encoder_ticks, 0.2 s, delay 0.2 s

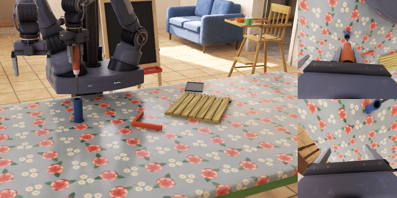R joints 16 15 2 93 -21 69 13, 433 -372 1022, 0 0 -100, 34 94 0, 110. L joints -68 51 -21 71 4 76 68, 356 -187 1039, 0 1 -100, -31 95 1, 34. Torso joints 507. Base. Camera 1851 -559 1446, -84 40 -36, 42 91 2
2230,2213,2072,3102,1806,2832,2193,110,1278,2631,1805,2860,2099,2909,2819,34,507,0,0,2048

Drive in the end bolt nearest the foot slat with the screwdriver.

2230,2213,2072,3102,1806,2832,2193,110,1277,2630,1805,2848,2098,2923,2820,0,507,0,0,2048
